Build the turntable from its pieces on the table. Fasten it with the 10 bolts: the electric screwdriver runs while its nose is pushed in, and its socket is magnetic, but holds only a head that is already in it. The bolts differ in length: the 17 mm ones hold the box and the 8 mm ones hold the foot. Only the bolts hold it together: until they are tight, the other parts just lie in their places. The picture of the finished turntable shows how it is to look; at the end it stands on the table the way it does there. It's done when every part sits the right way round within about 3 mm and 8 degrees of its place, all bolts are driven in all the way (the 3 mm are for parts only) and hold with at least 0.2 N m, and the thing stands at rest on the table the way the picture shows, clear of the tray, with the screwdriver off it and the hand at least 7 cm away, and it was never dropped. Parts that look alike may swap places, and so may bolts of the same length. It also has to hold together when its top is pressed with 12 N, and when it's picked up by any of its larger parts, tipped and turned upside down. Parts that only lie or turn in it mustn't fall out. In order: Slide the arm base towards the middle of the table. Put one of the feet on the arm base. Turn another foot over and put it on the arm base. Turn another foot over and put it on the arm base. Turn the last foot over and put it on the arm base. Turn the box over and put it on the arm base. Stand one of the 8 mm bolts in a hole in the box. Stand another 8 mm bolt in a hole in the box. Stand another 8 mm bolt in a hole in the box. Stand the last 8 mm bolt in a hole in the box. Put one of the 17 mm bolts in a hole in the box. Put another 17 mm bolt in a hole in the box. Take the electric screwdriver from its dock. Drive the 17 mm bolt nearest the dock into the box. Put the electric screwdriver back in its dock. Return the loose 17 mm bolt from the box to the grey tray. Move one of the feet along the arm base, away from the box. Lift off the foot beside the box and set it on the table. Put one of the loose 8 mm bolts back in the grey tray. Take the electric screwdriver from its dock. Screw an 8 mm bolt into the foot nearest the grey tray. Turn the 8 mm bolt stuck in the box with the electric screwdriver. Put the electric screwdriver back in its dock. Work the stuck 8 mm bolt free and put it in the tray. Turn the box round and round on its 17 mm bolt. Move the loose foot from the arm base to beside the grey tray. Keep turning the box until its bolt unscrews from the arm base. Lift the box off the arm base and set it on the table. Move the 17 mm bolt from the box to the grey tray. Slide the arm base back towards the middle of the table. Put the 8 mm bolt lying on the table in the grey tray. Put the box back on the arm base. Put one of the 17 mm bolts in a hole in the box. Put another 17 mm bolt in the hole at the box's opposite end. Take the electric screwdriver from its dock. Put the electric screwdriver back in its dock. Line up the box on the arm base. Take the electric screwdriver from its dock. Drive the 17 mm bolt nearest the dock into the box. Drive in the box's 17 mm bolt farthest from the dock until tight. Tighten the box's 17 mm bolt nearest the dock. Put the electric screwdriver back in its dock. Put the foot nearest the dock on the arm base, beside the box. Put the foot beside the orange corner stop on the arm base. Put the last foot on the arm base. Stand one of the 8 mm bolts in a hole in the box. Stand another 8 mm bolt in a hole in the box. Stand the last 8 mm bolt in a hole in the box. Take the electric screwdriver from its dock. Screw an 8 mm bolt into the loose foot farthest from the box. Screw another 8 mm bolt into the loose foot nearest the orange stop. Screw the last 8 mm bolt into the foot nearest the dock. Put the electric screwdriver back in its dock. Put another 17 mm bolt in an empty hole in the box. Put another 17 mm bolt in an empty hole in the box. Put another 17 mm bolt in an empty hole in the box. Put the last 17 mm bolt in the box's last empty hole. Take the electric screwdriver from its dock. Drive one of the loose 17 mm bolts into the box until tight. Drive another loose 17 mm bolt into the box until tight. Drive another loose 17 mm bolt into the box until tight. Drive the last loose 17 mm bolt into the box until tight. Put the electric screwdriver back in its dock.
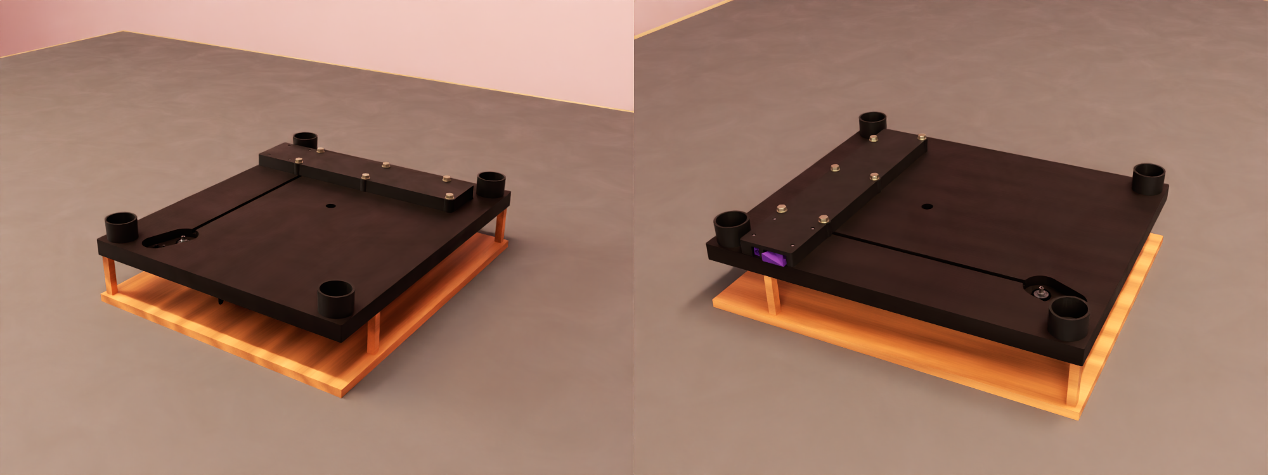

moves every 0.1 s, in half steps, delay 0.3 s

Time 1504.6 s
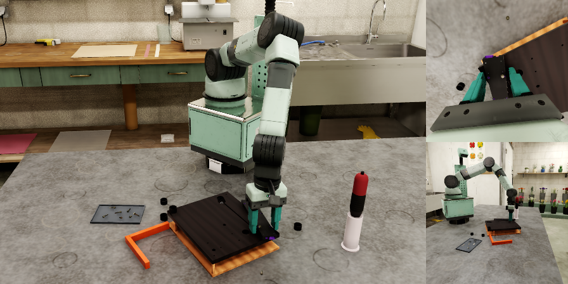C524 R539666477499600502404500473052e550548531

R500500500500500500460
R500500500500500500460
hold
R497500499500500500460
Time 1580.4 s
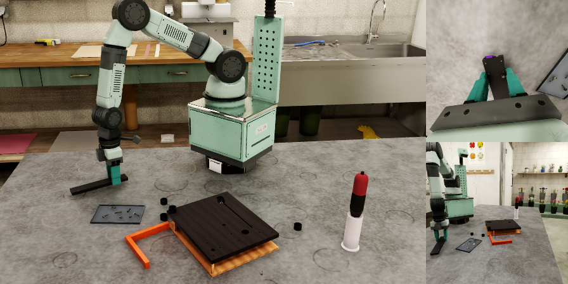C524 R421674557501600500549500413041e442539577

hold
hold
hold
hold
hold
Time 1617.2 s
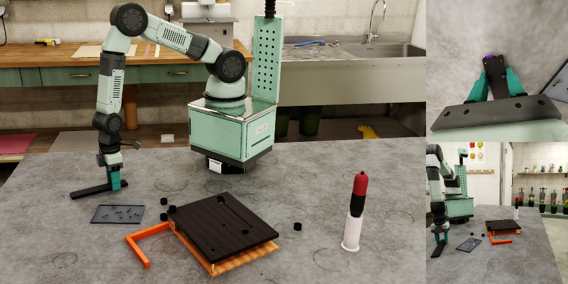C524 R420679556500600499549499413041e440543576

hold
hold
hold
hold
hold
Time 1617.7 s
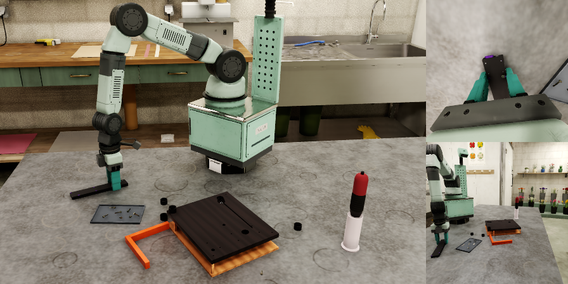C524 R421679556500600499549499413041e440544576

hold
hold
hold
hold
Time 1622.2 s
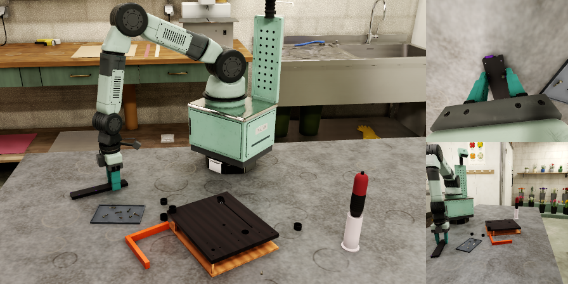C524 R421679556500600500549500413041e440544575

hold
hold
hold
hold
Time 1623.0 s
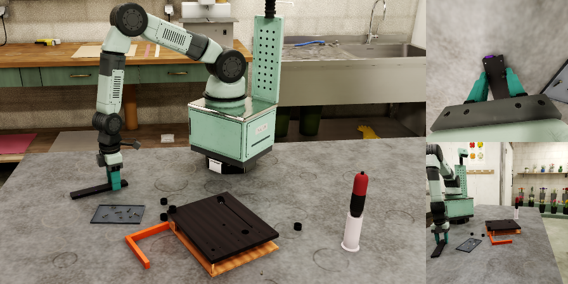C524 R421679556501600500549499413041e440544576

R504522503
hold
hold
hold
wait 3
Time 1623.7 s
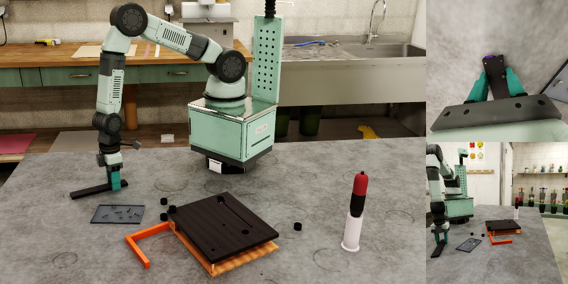C524 R420679556500600499549499413041e440544576

hold
hold
hold
hold
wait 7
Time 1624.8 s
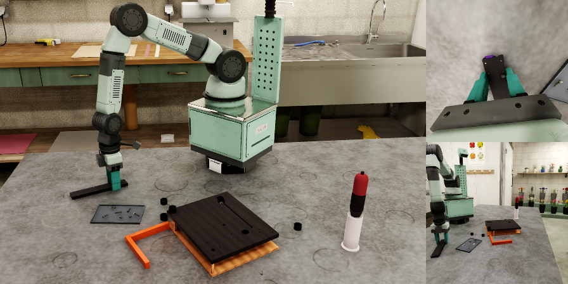C524 R420679556500600499549499413041e440544576

hold
hold
hold
hold
hold
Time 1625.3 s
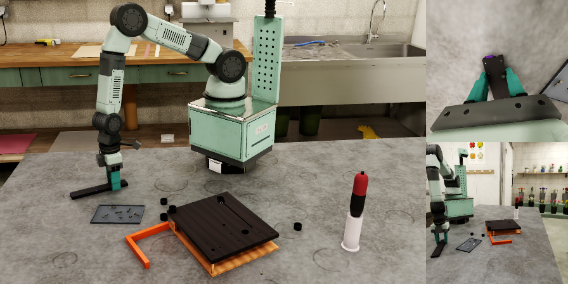C524 R420679556500600499549499413041e440544576

hold
hold
hold
hold
hold
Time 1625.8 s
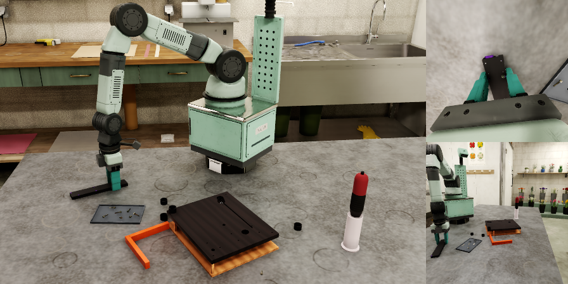C524 R420679556500600499549499413041e440544576

hold
hold
hold
hold
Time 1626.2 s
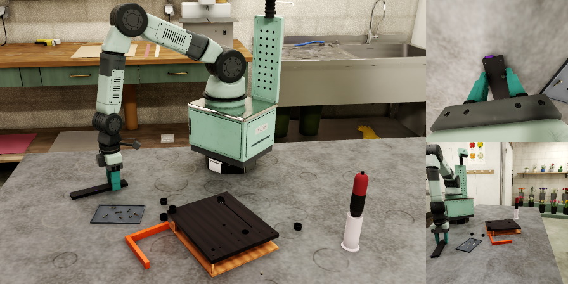C524 R420679556500600499549499413041e440544576

hold
hold
hold
hold
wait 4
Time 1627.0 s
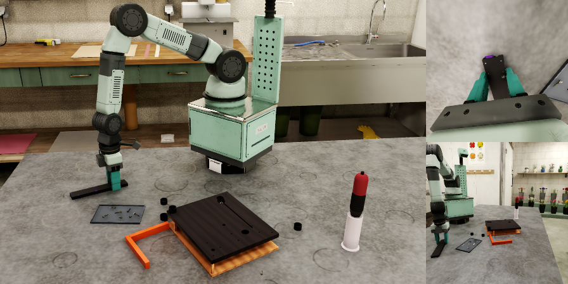C524 R420679556500600499549499413041e440544576

hold
hold
hold
hold
hold
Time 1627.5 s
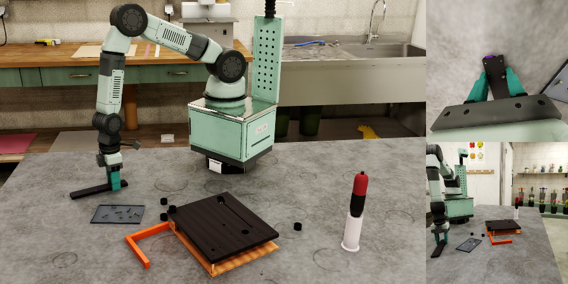C524 R420679556500600499549499413041e440544576

hold
hold
hold
hold
hold
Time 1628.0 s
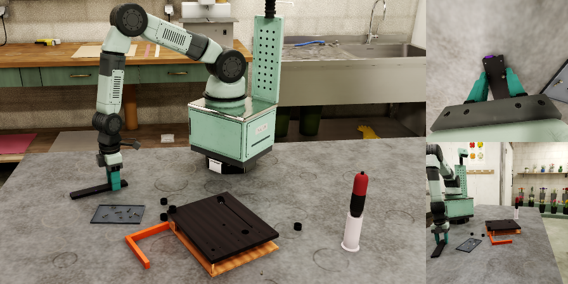C524 R420679556500600499549499413041e440544576

hold
hold
hold
hold
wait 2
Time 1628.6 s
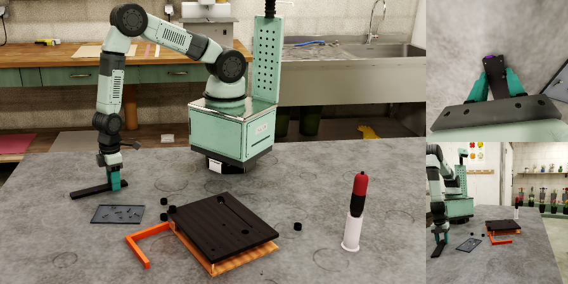C524 R420679556500600499549499413041e440544576

hold
hold
hold
hold
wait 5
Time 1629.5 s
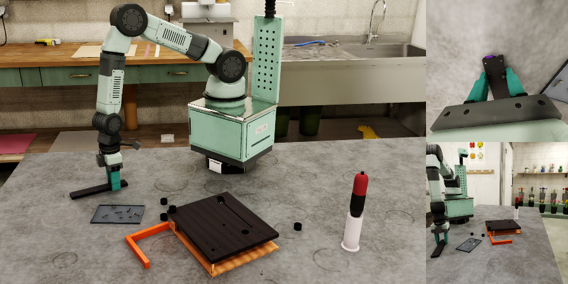C524 R420679556500600499549499413041e440544576

hold
hold
hold
hold
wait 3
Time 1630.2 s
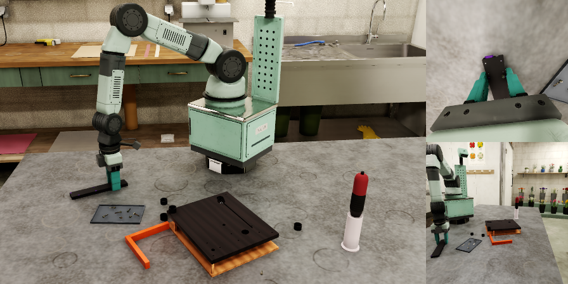C524 R420679556500600499549499413041e440544575

hold
hold
hold
hold
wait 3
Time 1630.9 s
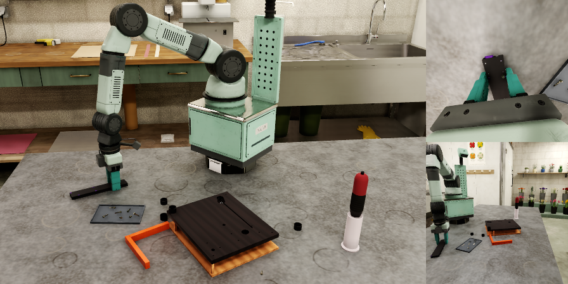C524 R420679556500600499549499413041e440544576

hold
hold
hold
hold
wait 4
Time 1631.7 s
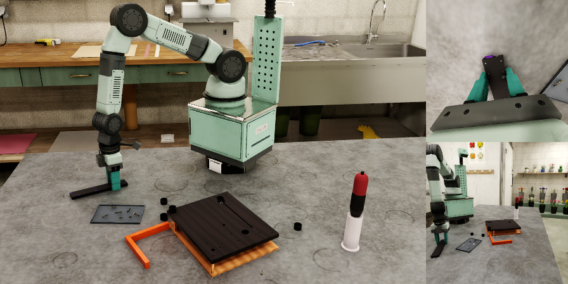C524 R420679556500600499549499413041e440544576

hold
hold
hold
hold
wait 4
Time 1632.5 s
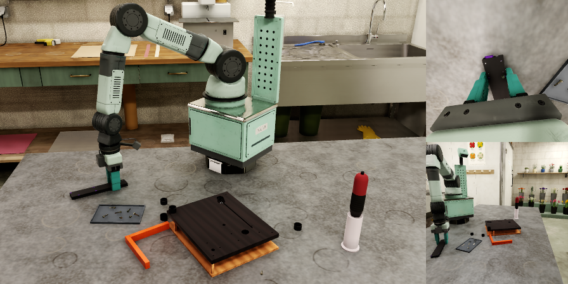C524 R420679556500600499549499413041e440544576

hold
hold
hold
hold
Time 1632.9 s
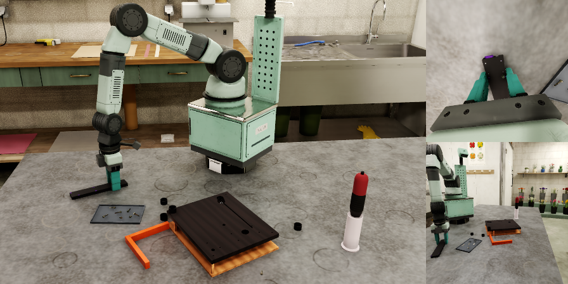C524 R420679556500600499549499413041e440544576

hold
hold
hold
hold
hold
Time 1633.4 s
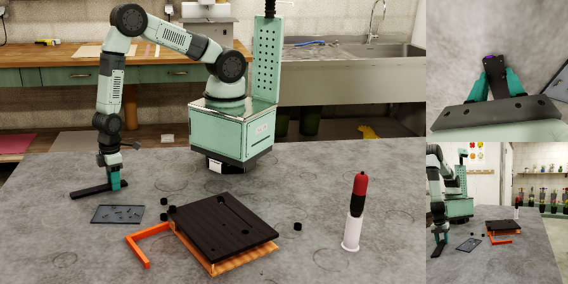C524 R420679556500600499549499413041e440544576

hold
hold
hold
hold
hold
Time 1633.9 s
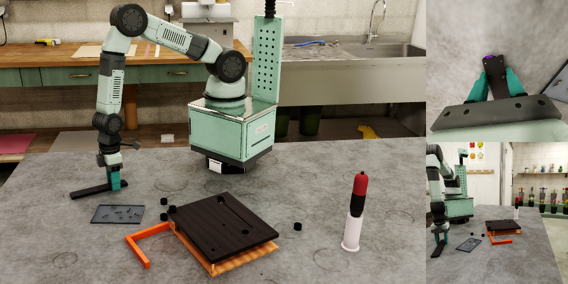C524 R420679556500600499549499413041e440544576

hold
hold
hold
hold
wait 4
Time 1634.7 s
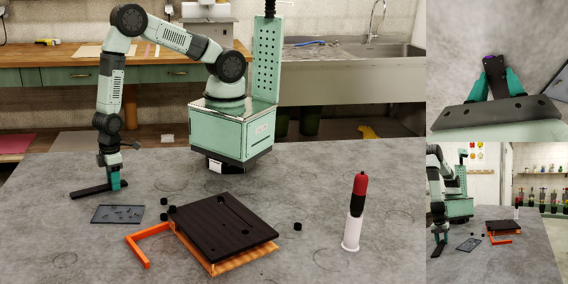C524 R420679556500600499549499413041e440544575

hold
hold
hold
hold
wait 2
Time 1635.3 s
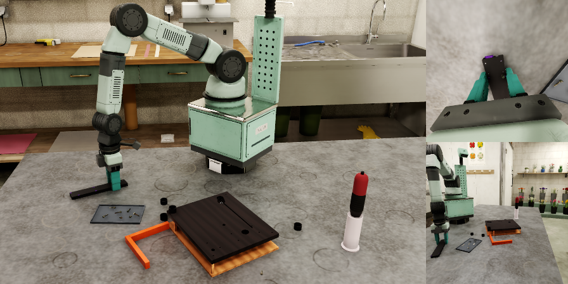C524 R420679556500600500549499413041e440544576

hold
hold
hold
hold
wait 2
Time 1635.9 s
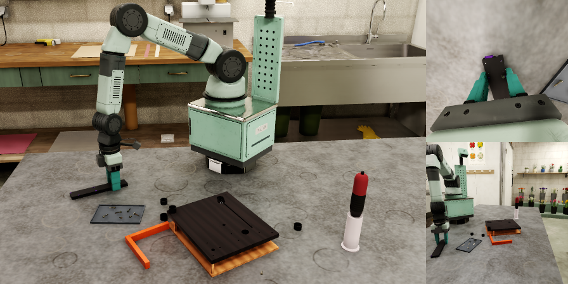C524 R420679556500600500549499413041e440544576

hold
hold
hold
hold
hold
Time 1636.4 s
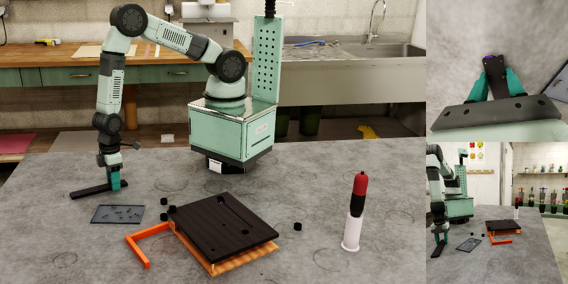C524 R420679556500600500549500413041e440544575

hold
hold
hold
hold
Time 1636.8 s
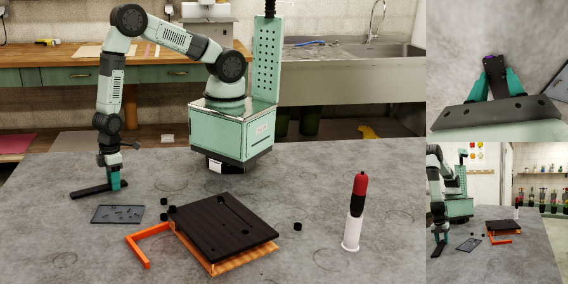C524 R420679556500600500549500413041e440544575

hold
hold
hold
hold
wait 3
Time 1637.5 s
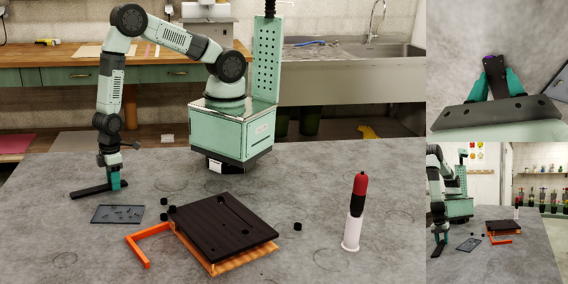C524 R420679556500600500549500413041e440544575

hold
hold
hold
hold
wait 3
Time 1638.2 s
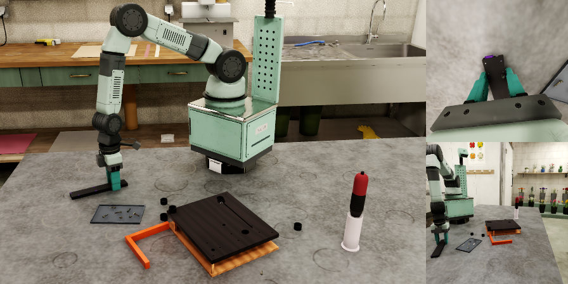C524 R420679556500600500549500413041e440544575

hold
hold
hold
hold
hold
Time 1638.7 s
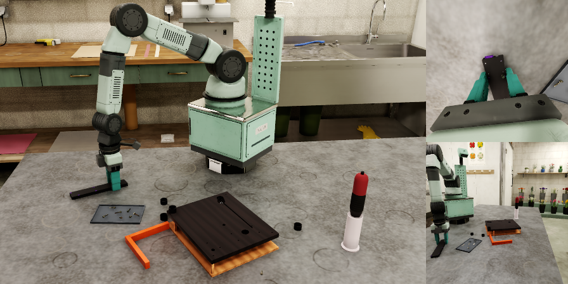C524 R420679556500600500549500413041e440544575

hold
hold
hold
hold
hold
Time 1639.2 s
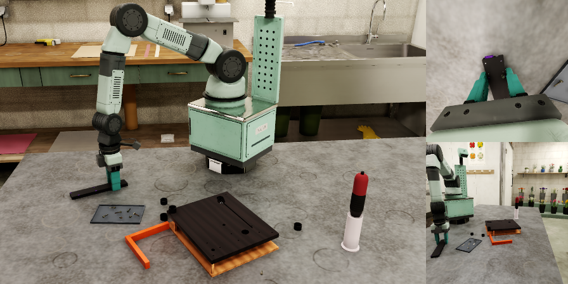C524 R420679556500600500549500413041e440544575

hold
hold
hold
hold
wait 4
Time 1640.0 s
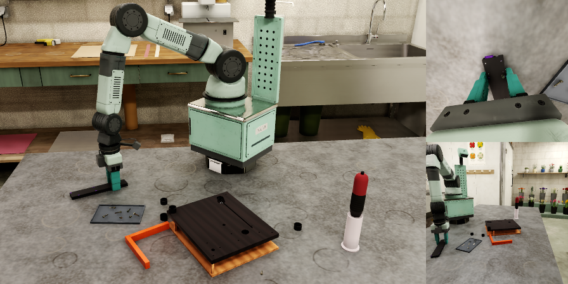C524 R420679556500600500549500413041e440544575

hold
hold
hold
hold
hold
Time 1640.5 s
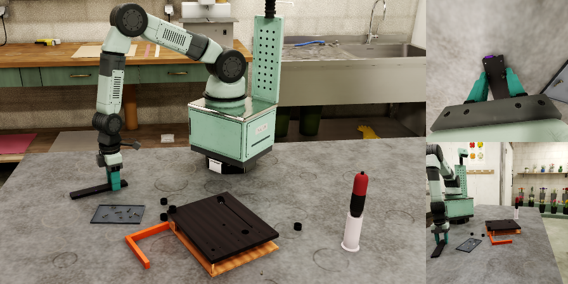C524 R420679556500600500549500413041e440544575

hold
hold
hold
hold
hold
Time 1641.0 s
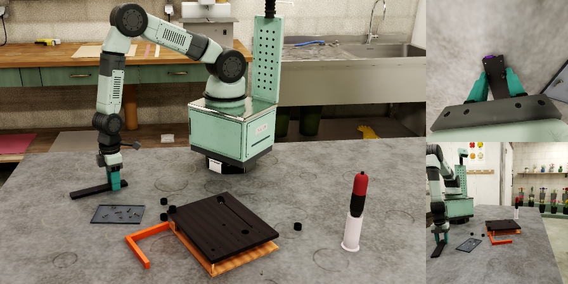C524 R420679556500600500549500413041e440544575

hold
hold
hold
hold
hold
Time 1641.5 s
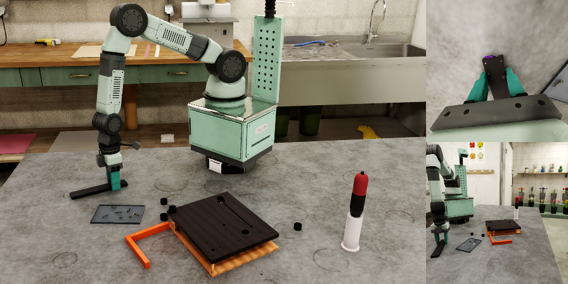C524 R420679556500600500549500413041e440544575

hold
hold
hold
hold
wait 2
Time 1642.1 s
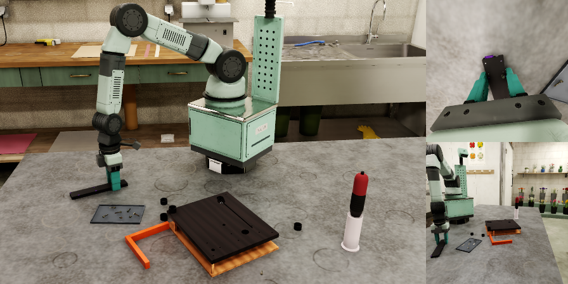C524 R420679556500600500549500413041e440544575

hold
hold
hold
hold
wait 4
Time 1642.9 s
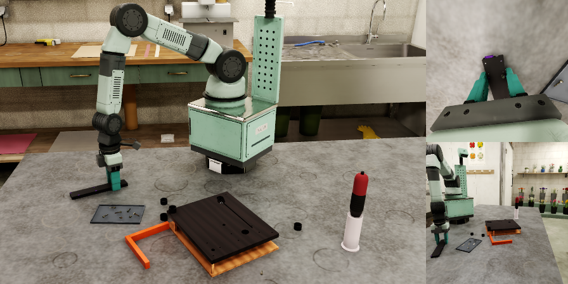C524 R420679556500600500549500413041e440544575

hold
hold
hold
hold
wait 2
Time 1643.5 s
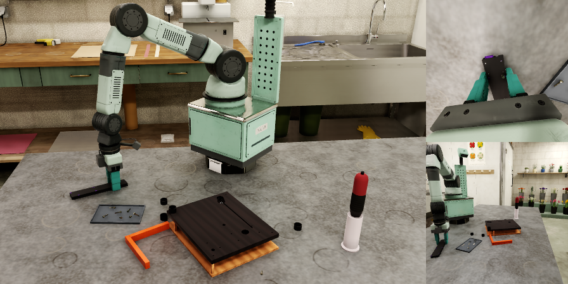C524 R420679556500600500549500413041e440544575

hold
hold
hold
hold
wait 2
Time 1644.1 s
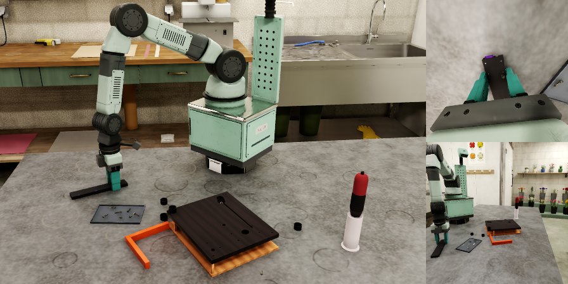C524 R420679556500600500549500413041e440544575

hold
hold
hold
hold
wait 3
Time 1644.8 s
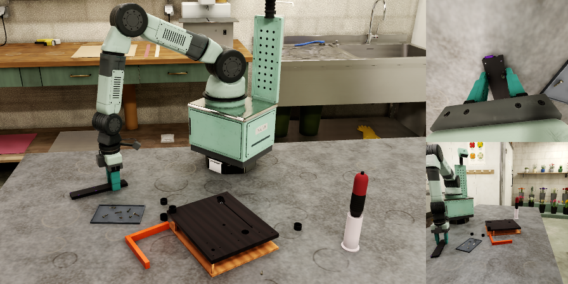C524 R420679556500600500549500413041e440544575

hold
hold
hold
hold
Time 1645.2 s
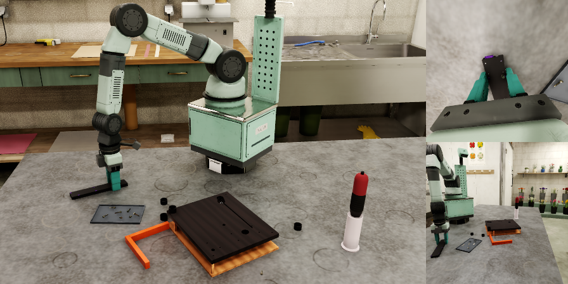C524 R420679556500600500549500413041e440544575

hold
hold
hold
hold
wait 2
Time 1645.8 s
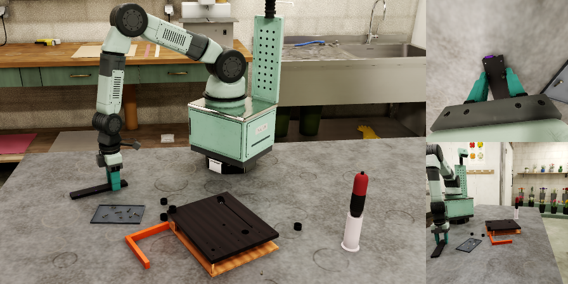C524 R420679556500600500549500413041e440544575

hold
hold
R506516503
R506514503
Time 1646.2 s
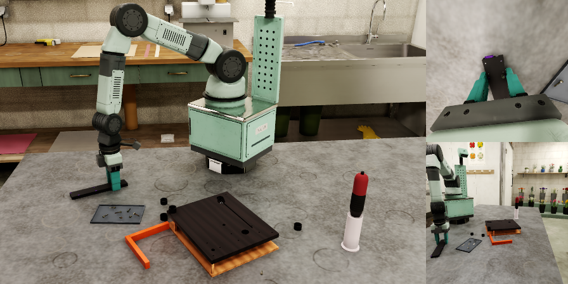C524 R420679556500600500549500413041e440544575

R506512503
R505510504
R505508504
R505504504
R504502503
R504500503
hold
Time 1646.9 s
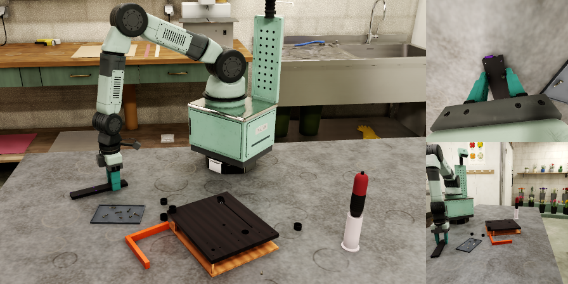C524 R420679556500600500549500413041e440544575

hold
hold
hold
hold
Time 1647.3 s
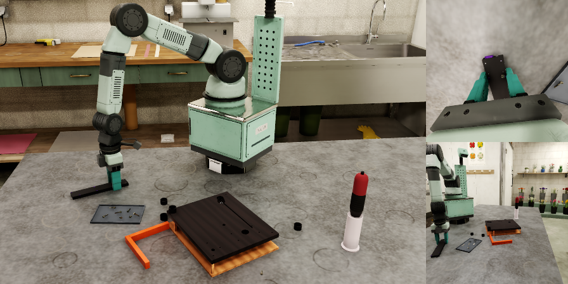C524 R421679557500600500549500413041e440544575

hold
hold
hold
hold
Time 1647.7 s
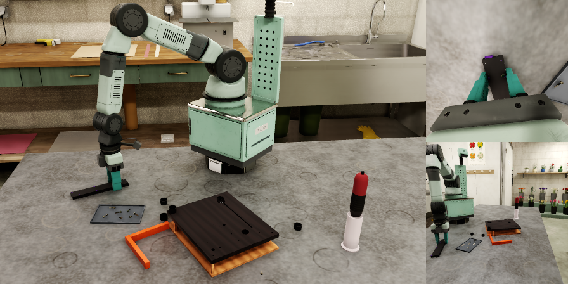C524 R421679557500600500549500413041e440544575

hold
hold
hold
hold
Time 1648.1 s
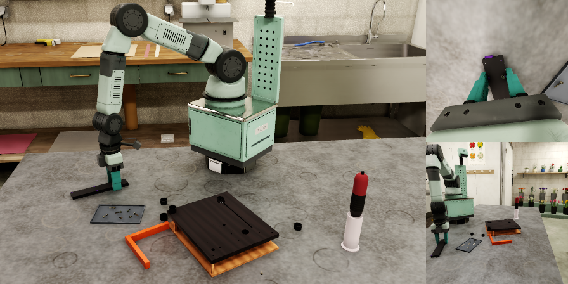C524 R421679556501600500549500413041e440544575

hold
hold
hold
R500498500500500500514
